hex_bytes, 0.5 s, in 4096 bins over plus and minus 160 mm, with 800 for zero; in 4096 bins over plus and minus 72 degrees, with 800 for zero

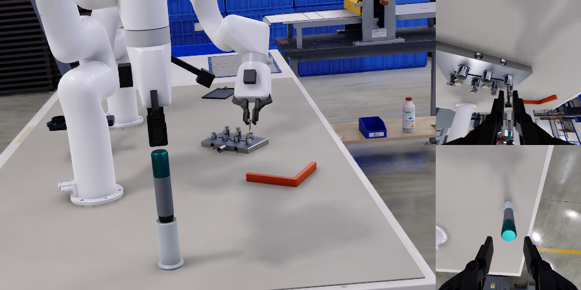R -131 323 1149, 0 100 0, 12 0 -99, 50. L 57 507 1872, -14 83 -54, 96 -1 -26, 13. Camera 588, -2 30 95, 100 7 0

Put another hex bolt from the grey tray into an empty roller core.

80080080080080080070F8387FC849800800800FFF
